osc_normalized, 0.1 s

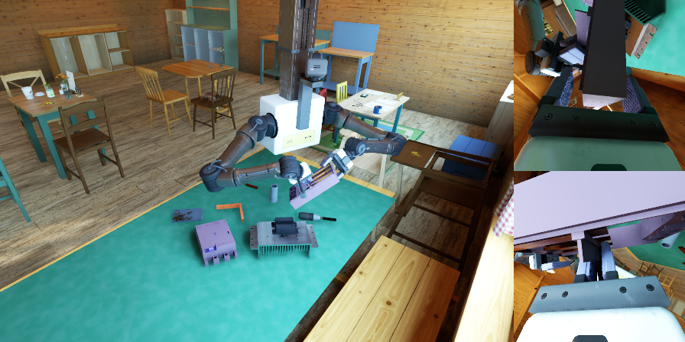R 401 -175 290, -20 73 -65, -38 -67 -64, 12. L 422 -72 309, 9 -88 -47, 48 46 -75, 78. Base. Camera 1286 -904 1024, -75 40 -53, 47 88 0

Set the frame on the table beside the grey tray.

[0.000, 0.000, 0.000, 0.000, 0.000, 0.000, 1.00, 0.000, 0.000, 0.000, 0.000, 0.000, 0.000, -0.65, 0.000, 0.000, 0.000]
